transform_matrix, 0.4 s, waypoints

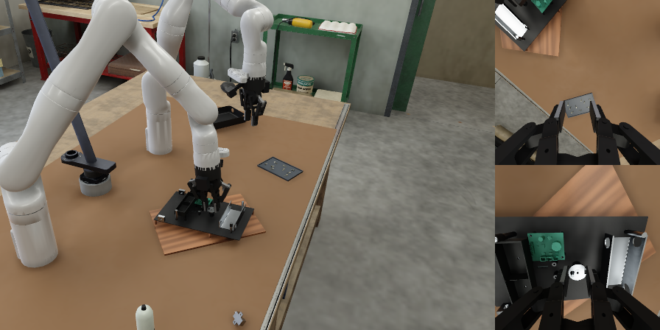R 426 -12 68, 9 1 -100, 99 4 9, 26. L 450 261 251, 0 0 -100, -77 64 0, 38. Camera 830 -972 829, -25 82 -51, 94 33 6
right matrix: -0.038 0.995 0.094 0.426 0.999 0.038 0.006 -0.012 0.003 0.094 -0.996 0.068; gripper: 0.026
left matrix: -0.644 -0.765 0.004 0.450 -0.765 0.644 0.003 0.261 -0.005 -0.001 -1.000 0.251; gripper: 0.038

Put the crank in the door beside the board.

right matrix: -0.035 0.995 0.094 0.423 0.999 0.035 -0.005 -0.017 -0.008 0.094 -0.996 0.063; gripper: 0.000
left matrix: -0.644 -0.765 0.004 0.451 -0.765 0.644 0.003 0.261 -0.005 -0.001 -1.000 0.251
